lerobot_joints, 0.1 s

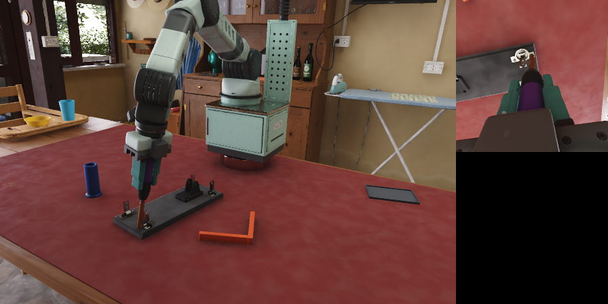R joints -5 58 12 72 -26 53 -55, 601 45 914, 4 -18 -98, 99 -14 6, 30. Camera 1125 572 1240, -82 -47 -33, -51 86 2
{"j1.pos": -4.6, "j2.pos": 57.6, "j3.pos": 11.6, "j4.pos": 71.9, "j5.pos": -25.7, "j6.pos": 53.4, "j7.pos": -55.0, "grip.pos": 32}

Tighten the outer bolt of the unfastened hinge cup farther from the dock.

{"j1.pos": -2.7, "j2.pos": 57.8, "j3.pos": 12.8, "j4.pos": 71.7, "j5.pos": -24.7, "j6.pos": 53.4, "j7.pos": -57.0, "grip.pos": 0}
